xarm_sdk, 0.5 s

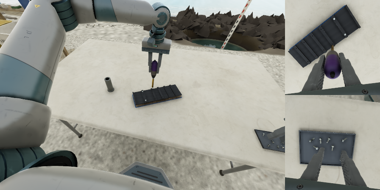R 459 -568 797, 0 0 -100, 3 100 0, 41. L 634 76 948, 1 0 -100, -1 100 0, 33. Base. Head 14 50. Camera 130 17 1333, 62 16 -77, 24 -97 0
right.set_servo_cartesian([459.1, -568.2, 796.6, 180.0, -0.1, 178.1])
right.set_gripper_position(275)
left.set_servo_cartesian([633.8, 76.3, 948.5, -179.9, 0.8, -179.5])
left.set_gripper_position(222)
base.move(0.0, 0.0, 0.0)
head.move(14.1, 50.0)

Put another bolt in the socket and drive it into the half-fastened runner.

right.set_servo_cartesian([462.1, -569.1, 790.8, 180.0, -0.6, 178.6])
right.set_gripper_position(56)
left.set_servo_cartesian([629.2, 76.2, 945.7, -179.9, 0.8, -179.5])
left.set_gripper_position(1)
head.move(13.9, 50.1)
